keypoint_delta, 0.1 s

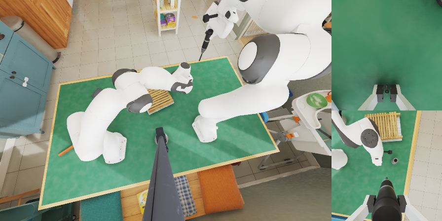R 266 463 683, -37 92 -15, -37 0 93, 36. L 133 870 557, 0 100 0, 91 1 41, 11. Camera 887, 0 93 36, 100 0 0

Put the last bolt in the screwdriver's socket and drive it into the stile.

R500499500487499533514499467 L500503500496500498504500502
